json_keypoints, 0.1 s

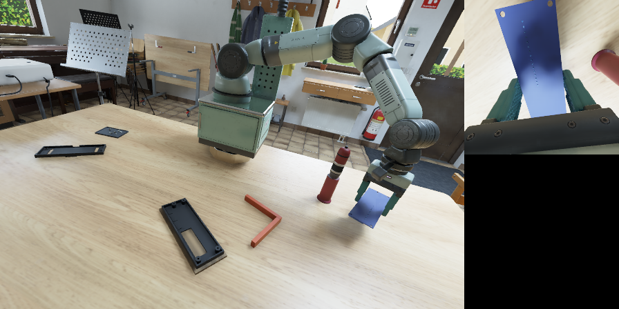R 203 511 82, 0 0 -100, -42 -91 0, 63. Camera 804 250 458, -84 -25 -49, -35 93 12
{"arm": {"points": [203.0, 511.5, 202.2, 220.2, 549.0, 82.1, 185.2, 473.8, 82.2]}}

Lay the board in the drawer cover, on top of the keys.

{"arm": {"points": [245.4, 477.1, 203.8, 256.1, 513.5, 83.7, 234.3, 439.7, 84.0]}}
